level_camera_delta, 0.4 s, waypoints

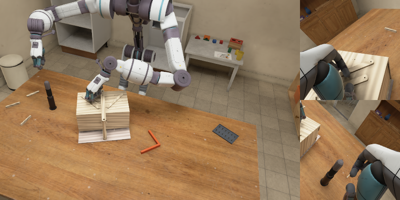R -615 875 1261, 0 100 0, 5 0 -100, 8, tips 24 38 133, 26 78 136, 9 54 92. L -266 981 1110, -7 100 6, 54 -1 84, 7, tips 24 -38 134, 26 -78 136, 9 -54 90. Base. Camera 1150, 6 65 75, 100 -8 0

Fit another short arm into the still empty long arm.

R500500500500500500501t500500500i500500500m500500500 L509489494500500500501t500500499i500499500m500500503 B500500500
